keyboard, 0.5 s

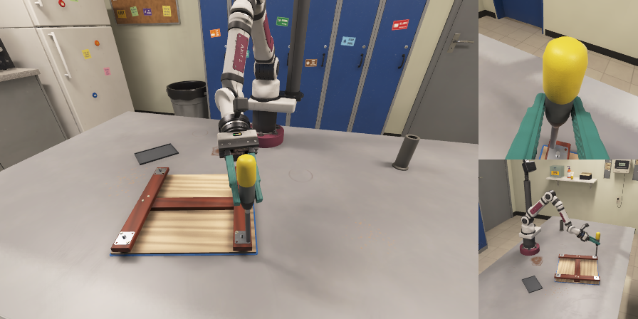R 10 272 312, 15 49 -86, -99 1 -16, 29. Camera 434, -1 52 85, 100 2 0

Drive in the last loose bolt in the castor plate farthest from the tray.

> r1 x29
